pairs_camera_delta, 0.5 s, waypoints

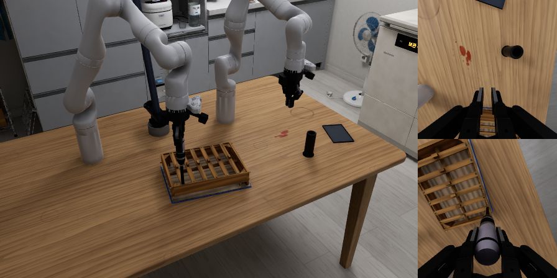R -97 15 1278, 1 84 54, -3 54 -84, 31. L 331 -156 1556, 1 84 55, 37 50 -78, 14. Camera 955, -1 -84 -55

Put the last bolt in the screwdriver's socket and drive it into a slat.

R: position x=+0 y=+4 z=+4 rotation rx=+0.3 ry=-0.3 rz=+0.4 grip=-10
